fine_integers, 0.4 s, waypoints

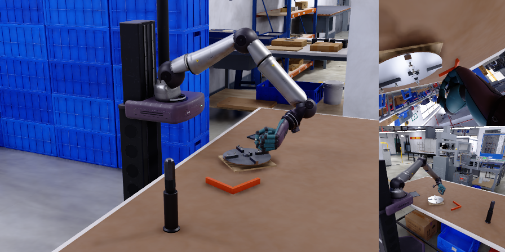R 482 -152 100, -91 -40 -8, 35 -67 -65, 0, tips 18 40 106, 19 53 108, 7 43 71, -10 41 63, -21 40 57. Base. Camera 1057 -1810 682, -43 86 -29, 89 45 -1
48208,-15231,10009,-18349,-11641,19762,0,1756,3957,10620,1896,5257,10802,672,4333,7056,-1007,4054,6265,-2107,3994,5700,0,0,0

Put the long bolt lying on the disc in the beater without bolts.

47819,-15376,9817,-22230,-9638,20137,54,1759,4113,10546,1891,5096,10706,663,4329,7113,-1007,4054,6247,-2100,4002,5707,-2,7,-1
